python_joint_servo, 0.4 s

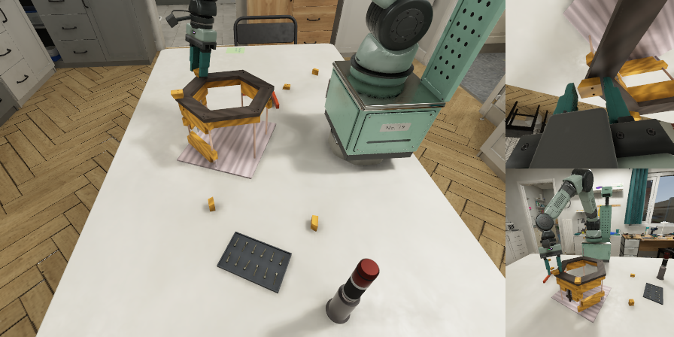R joints 4 41 -22 100 42 42 90, 514 -167 208, 20 16 -97, -60 80 1, 41. Camera 395 648 584, -4 -70 -72, -100 7 -1
arm.servo_j([0.069, 0.712, -0.393, 1.741, 0.740, 0.739, 1.573])
arm.gripper.move(0.041)

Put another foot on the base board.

arm.servo_j([0.057, 0.686, -0.408, 1.744, 0.722, 0.760, 1.590])
